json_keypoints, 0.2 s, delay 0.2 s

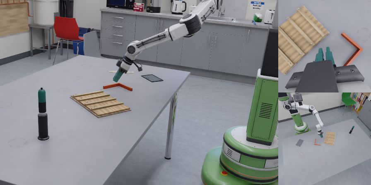R 773 388 104, 47 12 -88, 39 -92 8, 12. Base. Camera 58 2062 682, 30 -89 -34, -94 -34 7
{"arm": {"points": [717.1, 374.0, 208.9, 766.6, 402.8, 102.2, 779.2, 373.2, 104.9]}, "base": [0.0, 0.0, 0.000]}

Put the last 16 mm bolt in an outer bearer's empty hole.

{"arm": {"points": [696.1, 272.7, 212.2, 753.9, 305.6, 111.0, 766.0, 275.7, 113.4]}, "base": [-0.1, 0.0, 0.000]}
